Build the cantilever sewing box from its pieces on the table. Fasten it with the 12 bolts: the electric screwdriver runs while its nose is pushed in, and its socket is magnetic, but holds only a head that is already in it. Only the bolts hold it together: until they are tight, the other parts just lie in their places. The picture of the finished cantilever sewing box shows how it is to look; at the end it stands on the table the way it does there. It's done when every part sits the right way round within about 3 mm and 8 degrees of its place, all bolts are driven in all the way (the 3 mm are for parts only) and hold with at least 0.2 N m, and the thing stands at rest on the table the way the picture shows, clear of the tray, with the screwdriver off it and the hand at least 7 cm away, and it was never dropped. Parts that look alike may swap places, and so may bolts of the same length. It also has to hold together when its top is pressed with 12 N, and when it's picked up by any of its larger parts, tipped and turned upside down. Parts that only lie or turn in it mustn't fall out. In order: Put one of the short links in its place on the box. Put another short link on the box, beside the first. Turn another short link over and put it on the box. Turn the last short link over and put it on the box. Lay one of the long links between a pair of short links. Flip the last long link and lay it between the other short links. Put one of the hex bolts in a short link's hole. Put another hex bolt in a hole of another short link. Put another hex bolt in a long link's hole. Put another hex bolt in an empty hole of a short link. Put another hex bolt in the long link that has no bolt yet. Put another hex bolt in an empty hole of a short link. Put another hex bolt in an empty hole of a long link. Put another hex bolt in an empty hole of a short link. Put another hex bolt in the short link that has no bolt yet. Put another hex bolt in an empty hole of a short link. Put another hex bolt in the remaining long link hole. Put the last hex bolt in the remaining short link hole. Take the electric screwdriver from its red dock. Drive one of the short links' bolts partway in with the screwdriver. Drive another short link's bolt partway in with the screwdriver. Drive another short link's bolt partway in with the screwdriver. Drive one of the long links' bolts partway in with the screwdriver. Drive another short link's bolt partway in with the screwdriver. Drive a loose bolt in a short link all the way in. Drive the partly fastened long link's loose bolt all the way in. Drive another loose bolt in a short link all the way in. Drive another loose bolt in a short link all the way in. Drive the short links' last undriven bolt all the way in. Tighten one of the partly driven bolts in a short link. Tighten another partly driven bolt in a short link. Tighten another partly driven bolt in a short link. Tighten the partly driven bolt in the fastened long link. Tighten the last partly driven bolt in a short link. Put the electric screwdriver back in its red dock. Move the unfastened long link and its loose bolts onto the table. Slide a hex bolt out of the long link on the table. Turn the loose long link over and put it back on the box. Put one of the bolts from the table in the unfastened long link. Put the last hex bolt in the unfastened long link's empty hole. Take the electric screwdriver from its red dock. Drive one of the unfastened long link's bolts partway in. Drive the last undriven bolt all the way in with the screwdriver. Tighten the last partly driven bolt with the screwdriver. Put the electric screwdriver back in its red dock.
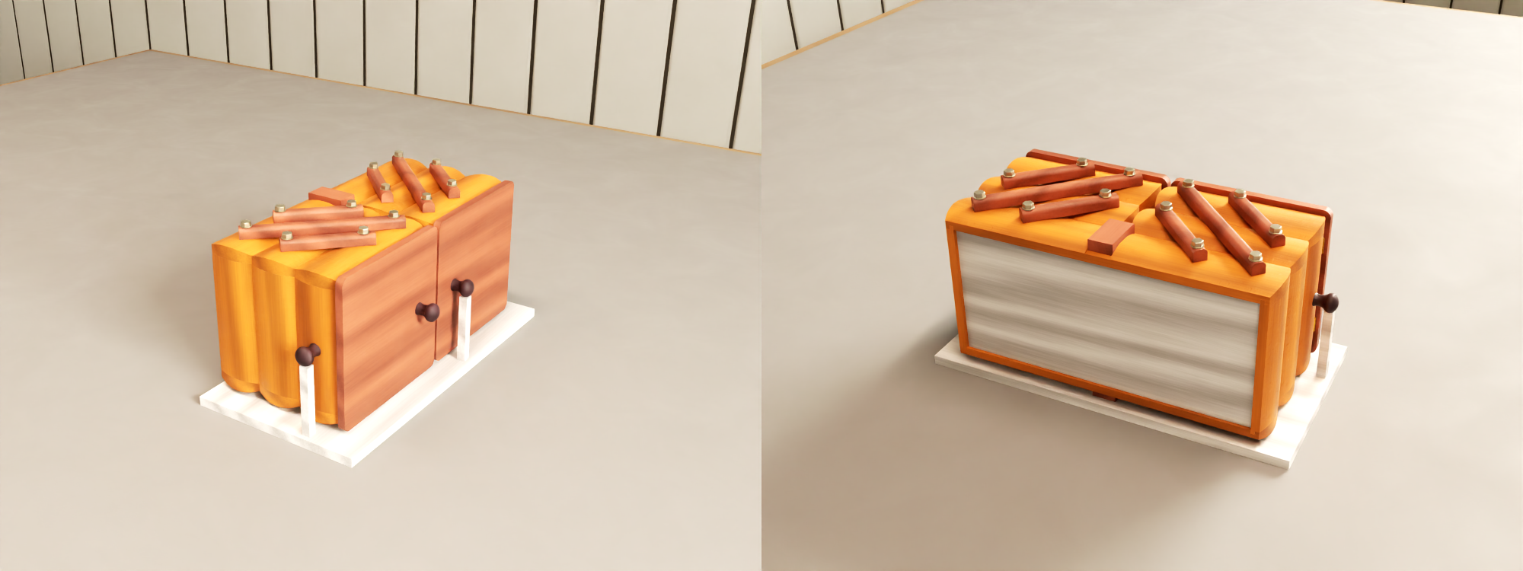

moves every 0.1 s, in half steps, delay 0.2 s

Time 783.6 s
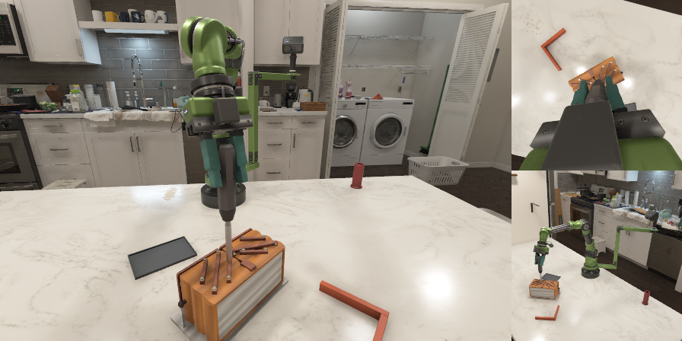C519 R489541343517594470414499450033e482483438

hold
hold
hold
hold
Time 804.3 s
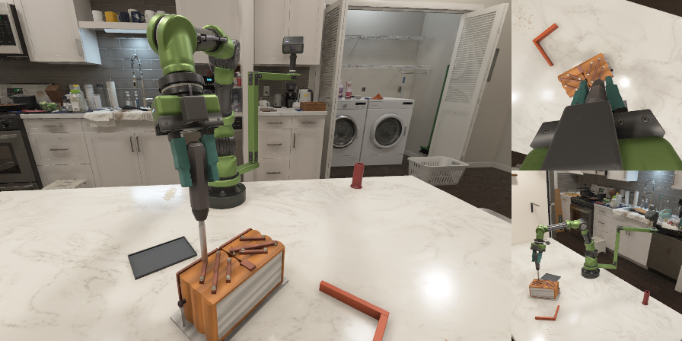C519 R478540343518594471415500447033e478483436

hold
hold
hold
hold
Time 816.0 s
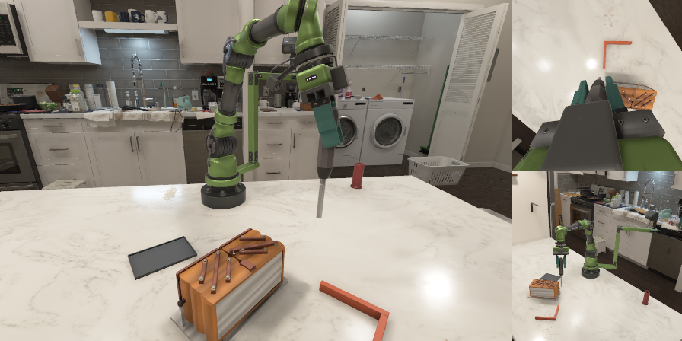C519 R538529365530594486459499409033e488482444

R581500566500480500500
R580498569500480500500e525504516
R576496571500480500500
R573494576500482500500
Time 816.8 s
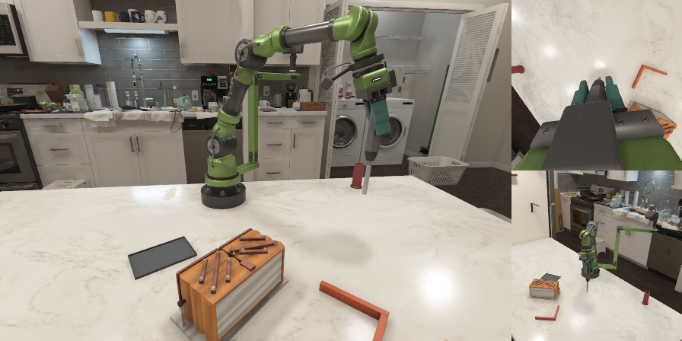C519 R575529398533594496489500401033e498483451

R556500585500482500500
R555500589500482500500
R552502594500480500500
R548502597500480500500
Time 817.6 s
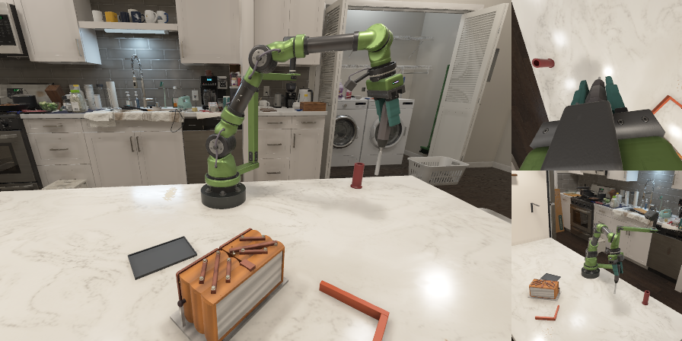C519 R599530439533594506519499402033e507486459

R529504600500480500500
R526506599500480500500
R523508602500478498500
R521510604502478498500
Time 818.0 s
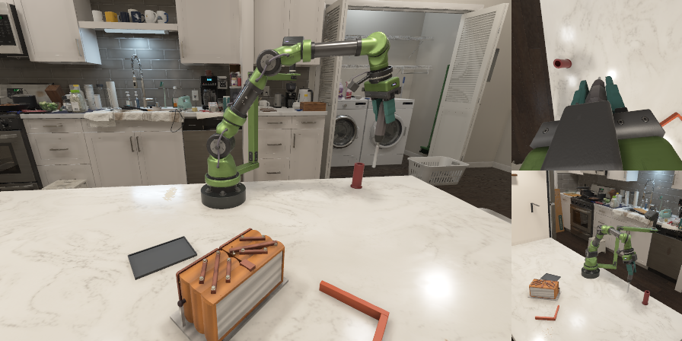C519 R605531458532594510532500405033e511488463

R517510605502478500500
R513510603500476500500
R508512598500474500500
R504516585500474500500
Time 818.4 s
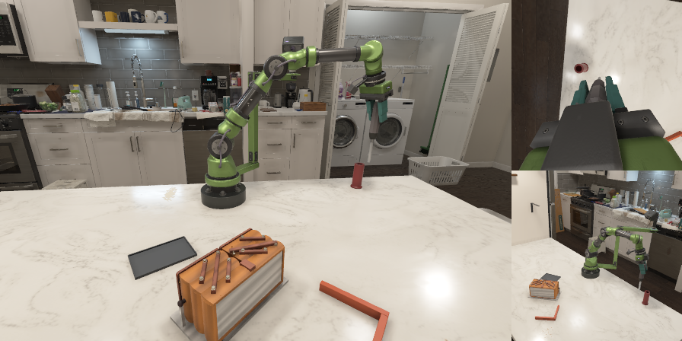C519 R610534483530594516549500413033e517492470

R501518563500478500500
R499516539500482500500
R497512517502488500500
R499512504
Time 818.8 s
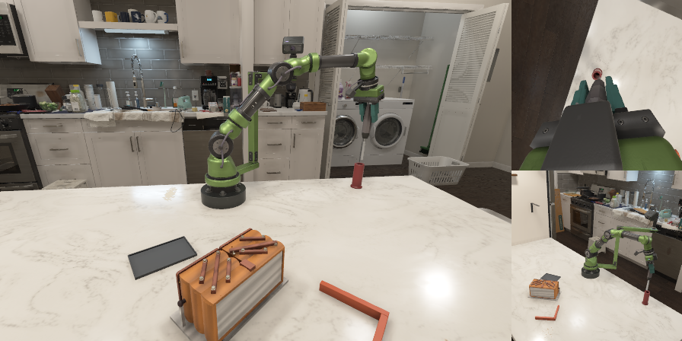C519 R611537499527594521562499422033e520495474

R500508498500500500500
hold
hold
hold
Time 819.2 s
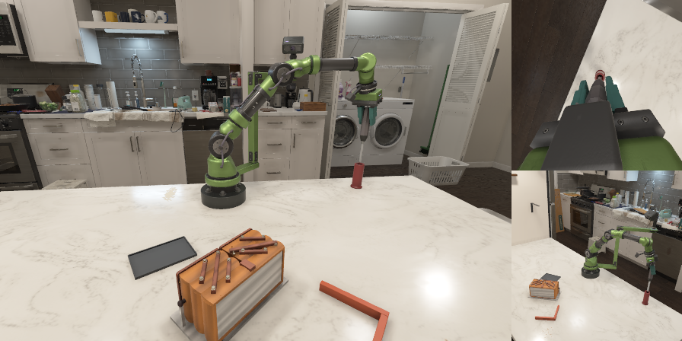C519 R611540501526594523567500425033e520495474

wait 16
R500502500
R500510500
R498522500498500500500
R498534500
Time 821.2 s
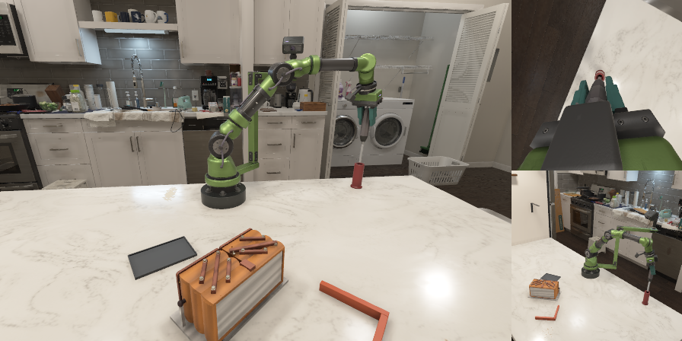C519 R611541501526594523566500425033e520495474

R498544500e495496505
R499550496
R500552498
R500554498
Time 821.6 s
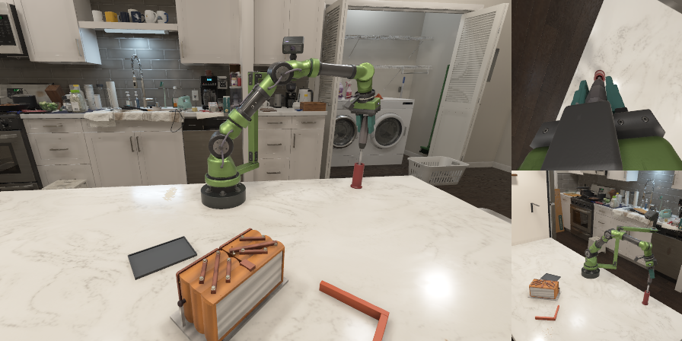C519 R610549501526594522566499425033e519495474

R500550500
R498542500
R498532500
R498522500
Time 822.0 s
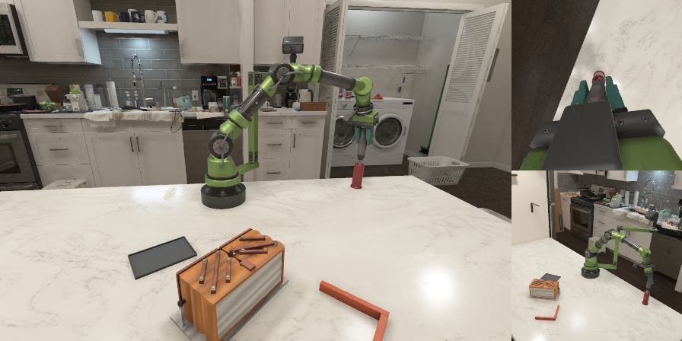C519 R610561501526594522566499425033e520495474

R498514500
R498510500
R500504500
hold
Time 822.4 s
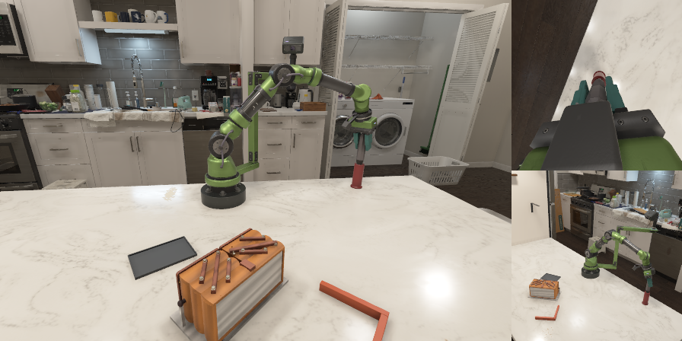C519 R610566501526594522566499425033e521496474

R500500500
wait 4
R500500500500500500517
hold
hold
hold
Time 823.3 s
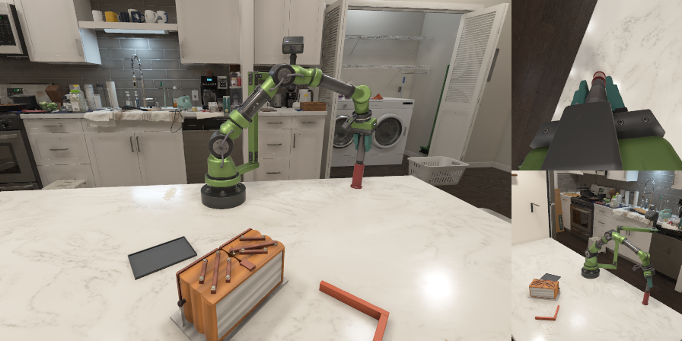C519 R610567501526594522566499425033e521496474

hold
hold
hold
R498494500
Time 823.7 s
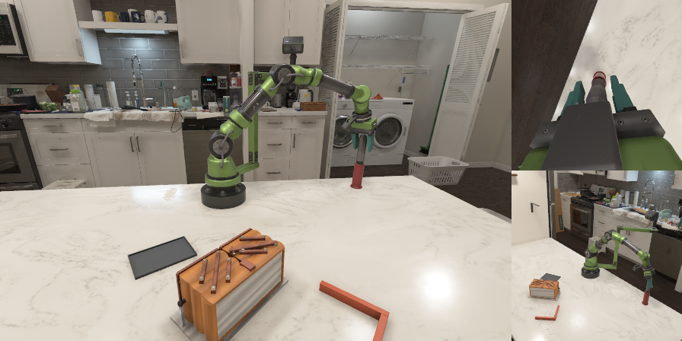C519 R610566501526594522566499425050e521496474

R498484500
R498468500
R498456500
R498442500
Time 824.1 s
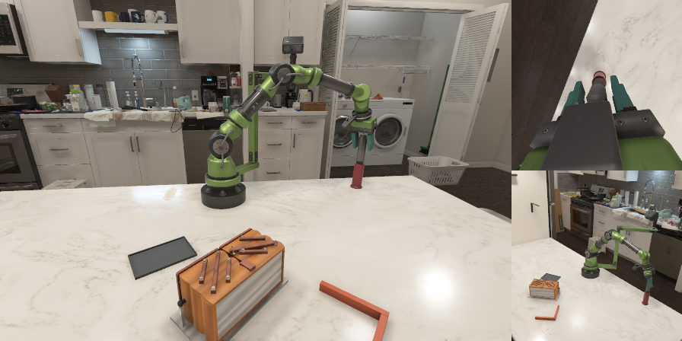C519 R610565501526594522566499425050e520495474

R498432500
R500434500
R502442500
R502456500
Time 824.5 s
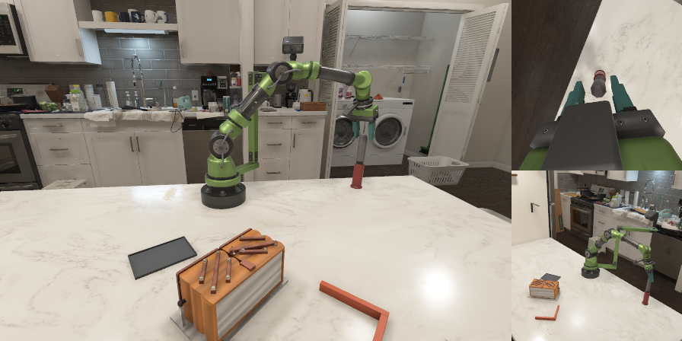C519 R610551501526594522566499425050e518494474

R502468502
R500484500
hold
R500500500
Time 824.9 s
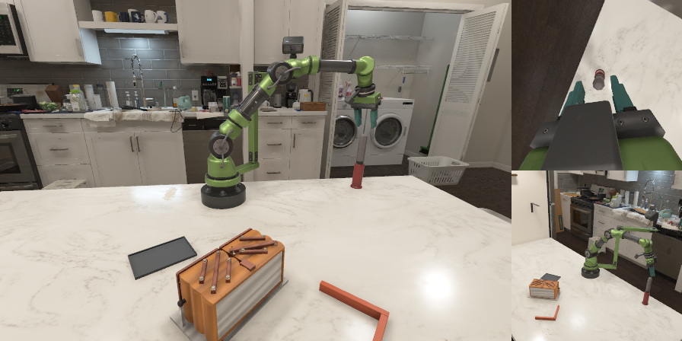C519 R610542501526594522566499425050e519494475

hold
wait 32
R498500488498502502500
R496500468495506507500
R489500441490508512478
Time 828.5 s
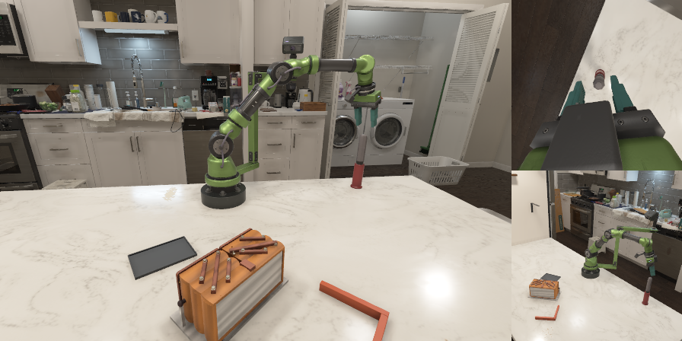C519 R610542501525594522566499425050e519494475

R483500418490508512500
R476502403490506512500
R470504396490506512500
R467504396492506512500
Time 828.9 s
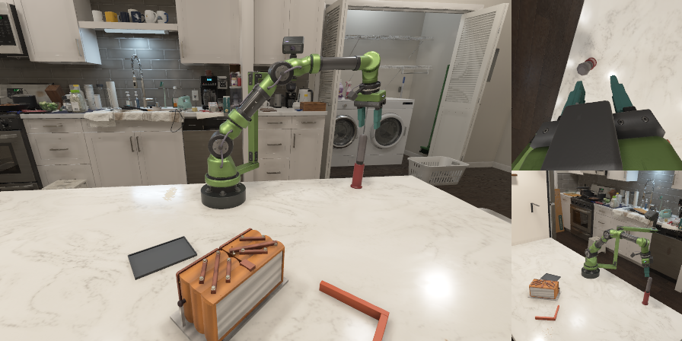C519 R607542487519597514562499422041e519494472

R463504399492506512500
R462504403492508512500
R462504403492506510500
R457506402494506509500
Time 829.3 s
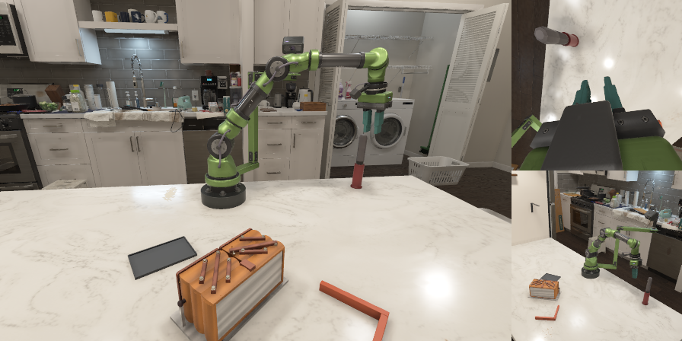C519 R598543462510599507558500418028e515491464

R453506403494506511500
R450506406492506512500
R449506410492506512500
R445506411494506511500
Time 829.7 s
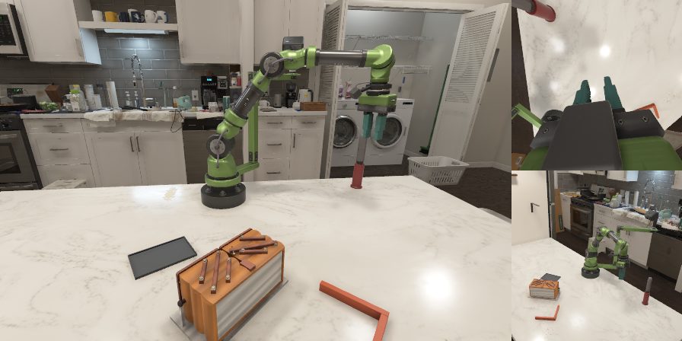C519 R588544440503600501554500416028e512489459

R441506413494506509500
R437506414494506509500
R437506414494506511500
R438506416494506511500
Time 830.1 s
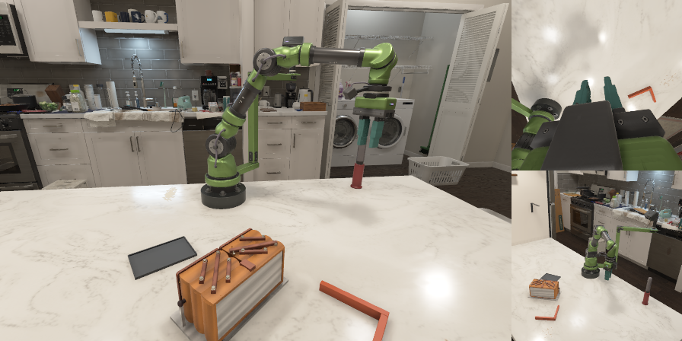C519 R577545423496600497551499414028e508488455

R434508421494506511500e490496490
R431510423494506511500
R427510424494506511500
R425510422494506511500
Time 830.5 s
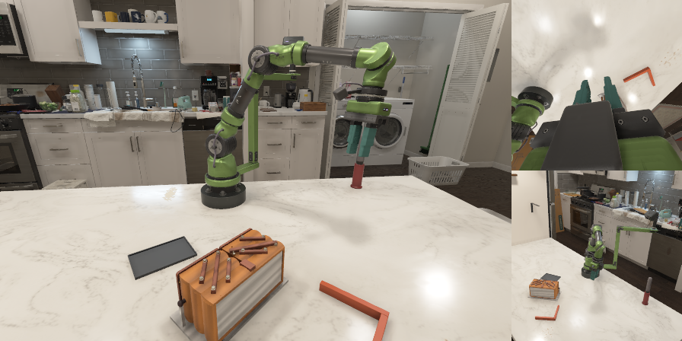C519 R563547405488599493547500412028e505487452

R427512426494506511500
R426514428494506511500
R426516430494506511500
R422518433494506511500
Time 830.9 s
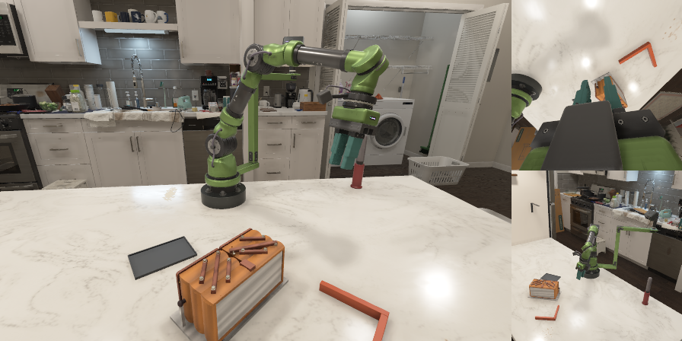C519 R547549389479597490543500410028e502486448

R419520438494506513500
R418522440494506513500
R416526444494506513500
R417530448494508513500
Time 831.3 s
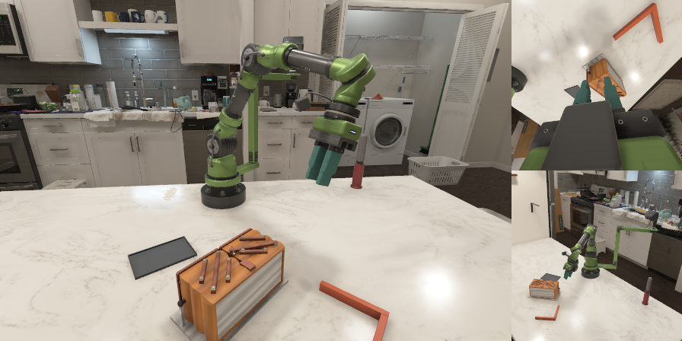C519 R529553374470595487538500408028e500487443

R420538452495508515500
R430548460495506515500
R441556468494506513500
R459552479496506511500
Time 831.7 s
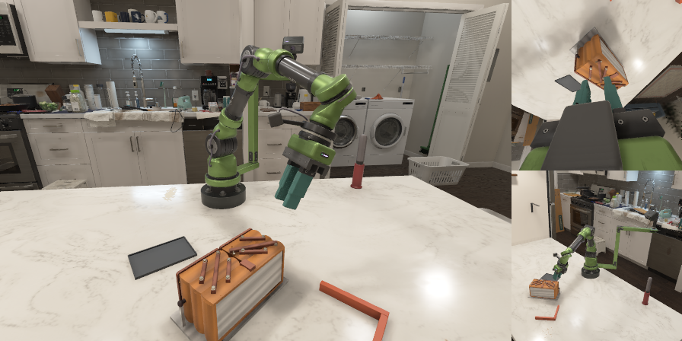C519 R511561363459590486533500406028e500489438

R480540491497504507500
R493528497499502504500
R500518498
R502510500
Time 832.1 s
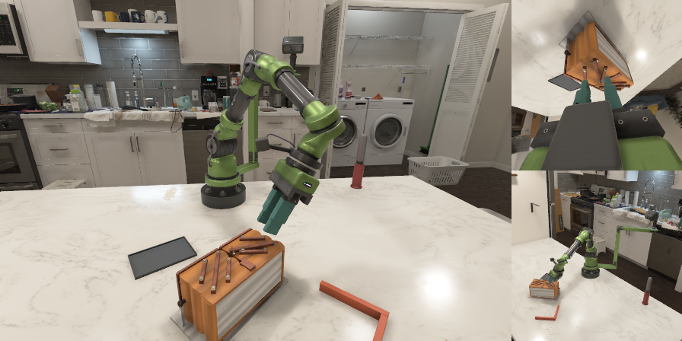C519 R504571360453587485530500405028e502492434

hold
hold
hold
hold
hold
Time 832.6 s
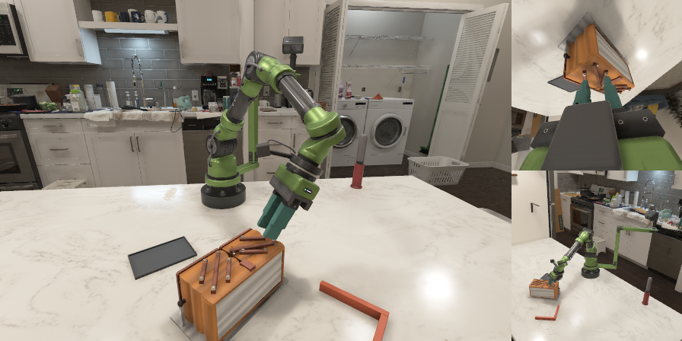C519 R504573359452587485530500405028e503493433

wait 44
R500500500500500500486
R500502500498500502500
R500506500499502504500
R500510500499502504500
R500510498497502507500
R500510498497502507500
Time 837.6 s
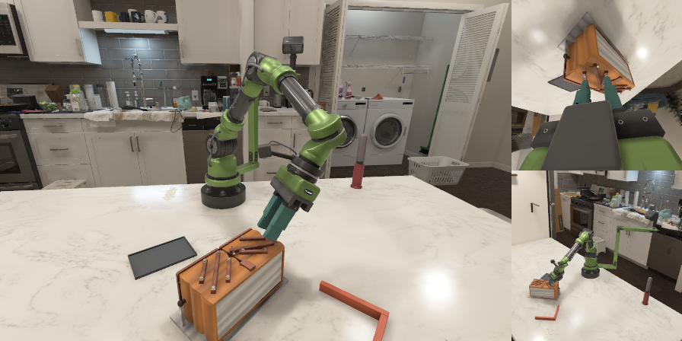C519 R504574359450585485529500404017e504494433

R500508500499502504500
R500508500499502504500
R500510500
R500512500
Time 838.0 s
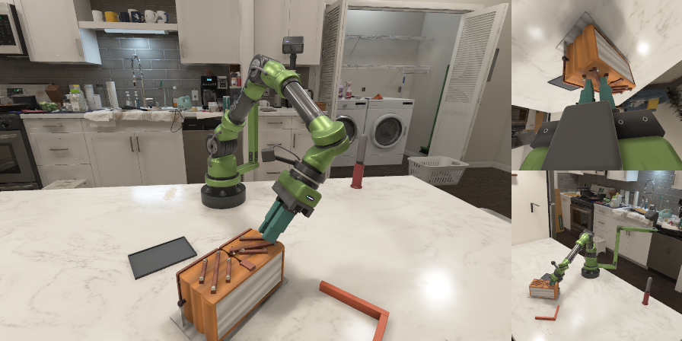C519 R504576359446583485527500404014e506495432

R500510500
R500508500
R500506500
hold
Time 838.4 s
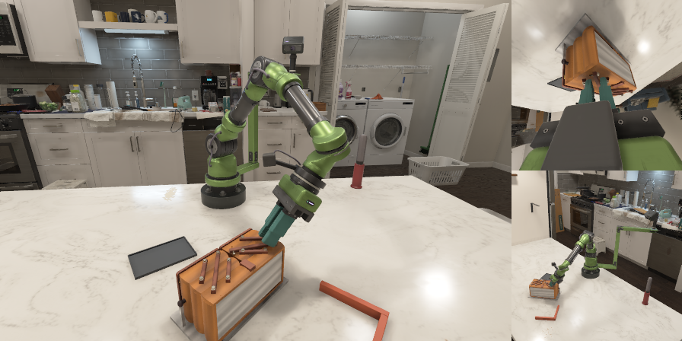C519 R504578359446583484527500404014e507496432

R500502500
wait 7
R500500500500500500497
R500500500500500500496
R500500500500500500508
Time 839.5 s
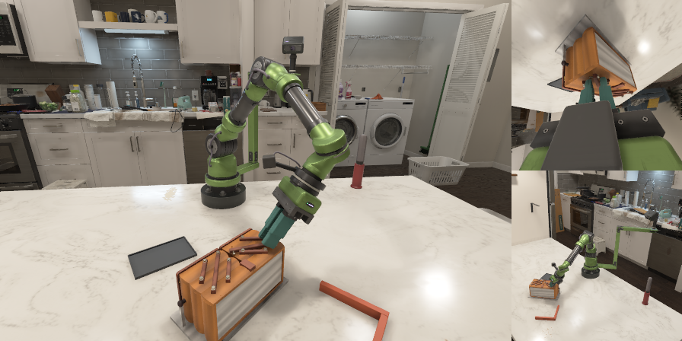C519 R504579359446583484527500404014e507496432

R500500500500500500497
hold
hold
hold
hold
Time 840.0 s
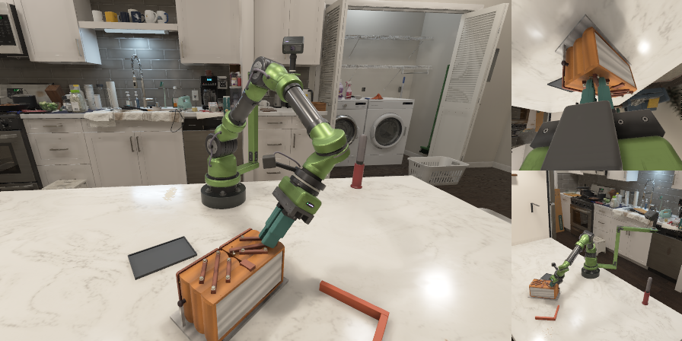C519 R504579359446583484527500404006e507496432

hold
hold
hold
hold
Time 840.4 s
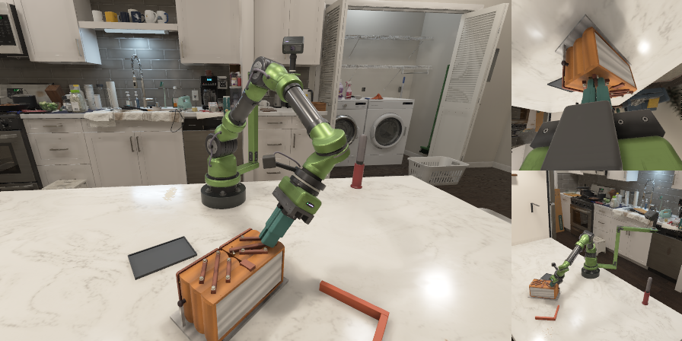C519 R504579359446583484527500404006e507496432

hold
hold
hold
hold
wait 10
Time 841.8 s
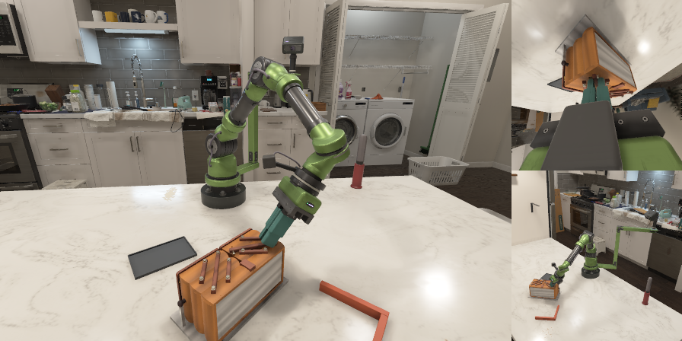C519 R504579359446583484527500404006e507496432

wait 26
R500500500500500500497
hold
R500498498496500499500
R500496498489500496500
R500492500480500493500
R502492502474500493500
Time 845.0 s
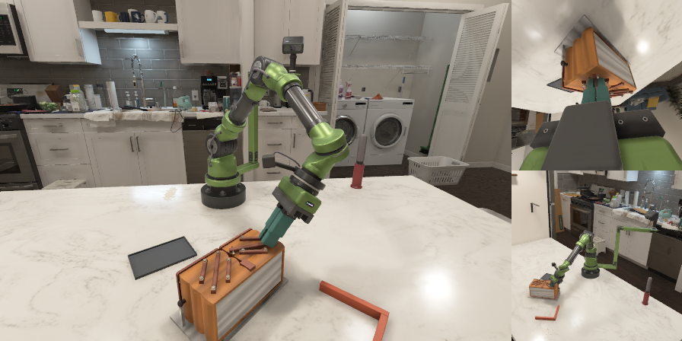C519 R504579359447583481527496404006e506495433

R500490502472500493500
R498488500470500491505
R500486500470500491500
R500486502472500493500
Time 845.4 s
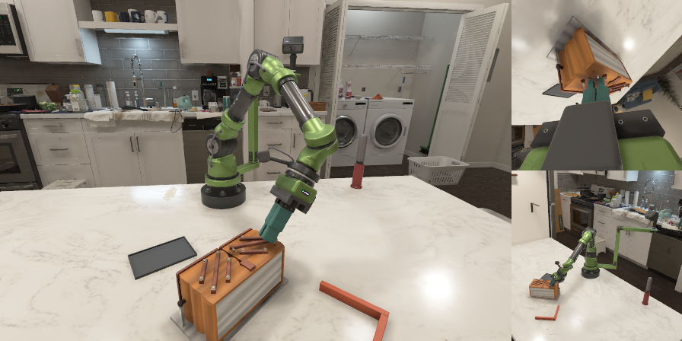C519 R504577359451581467527477406006e505491438

R501486504474500493500
R505482505483508495500
R512478510494522499500
R531478527498538500500e537518503
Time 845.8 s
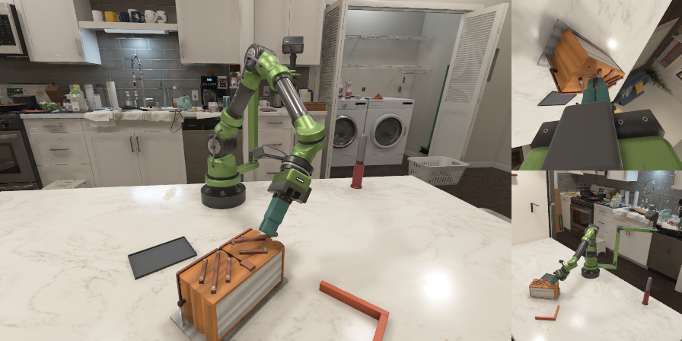C519 R504574360456575451524457413006e502487446

R554482549500550500500
R571488564500556502500
R576496571500556502500
R579502575502554500500
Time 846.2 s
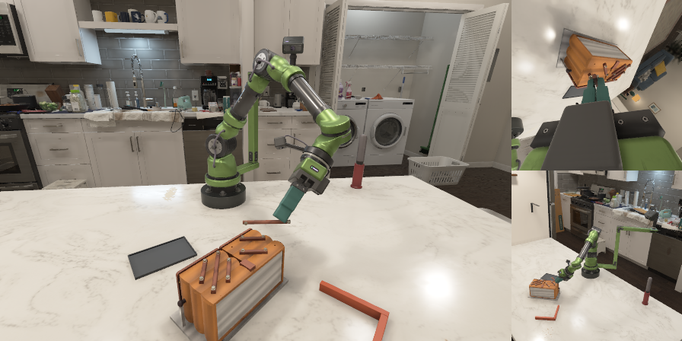C519 R515569369441574468492456411006e512492447

R579506575502554500500
R580508571500552500500
R582512570500552500500
R580520571502552500500
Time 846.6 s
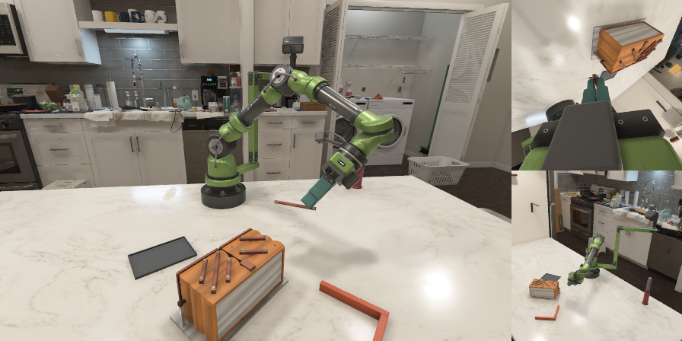C519 R533569385433574494458455421006e524503446

R576528569502550500500
R573536566500550500500
R571544562500552500500
R566554559502550500500
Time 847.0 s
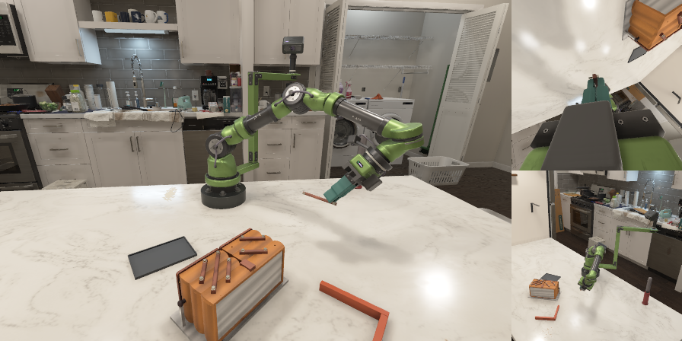C519 R550575401436574519431455443006e532517443

R561566554502548498500
R549574544500544498500
R534576532500538500500e513544492
R522566518500528500500
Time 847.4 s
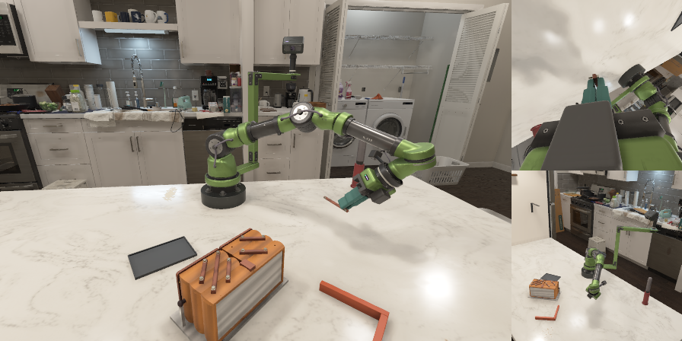C519 R562587412445574539417456467006e536526440

R511550506500516498500
R504528499500508498500
hold
R500502498
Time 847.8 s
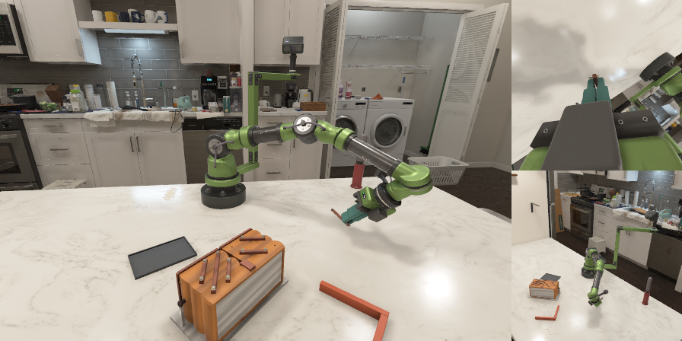C519 R566599415453574548412456482006e538535438

hold
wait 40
R500502500500500498500
R500508498502500487500
R500512498506500477500
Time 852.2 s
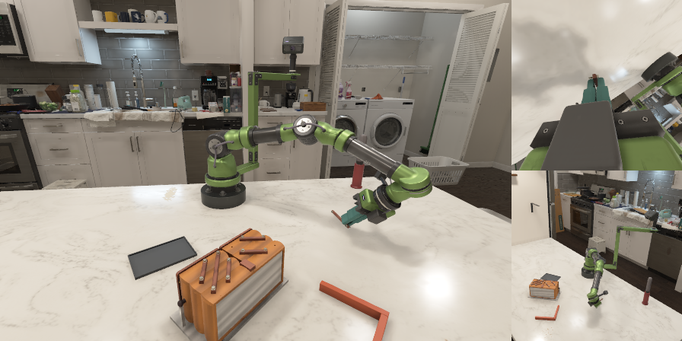C519 R566600415453574548412456483006e538535438

R500514500507500472500
R500512500505500471500
R500510500504500469500
R500510498506500468500
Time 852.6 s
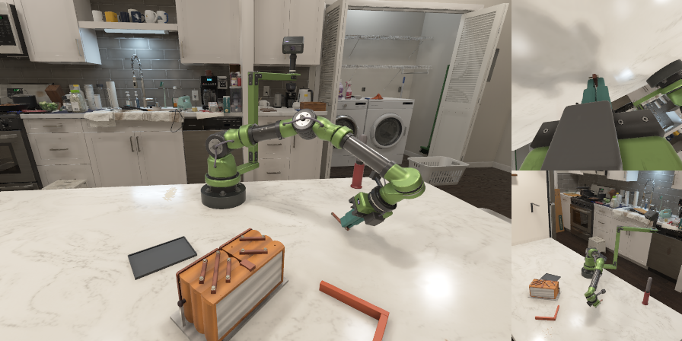C519 R566602415464578551407470481006e537531440

R500510498505500473500
R500506498504500479500
R500504500503500485500
hold
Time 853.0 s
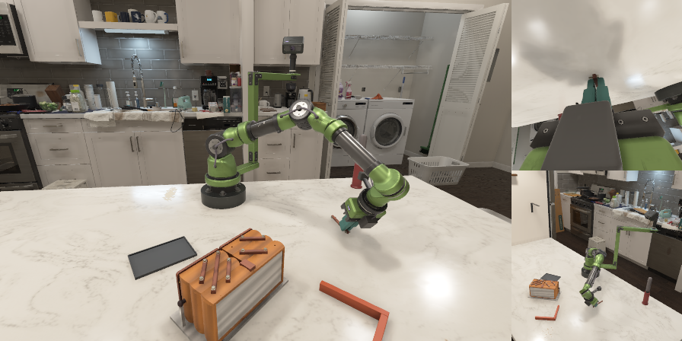C519 R566605415483582554402493481006e535524441

R500502500500500498500
hold
R500500500
hold
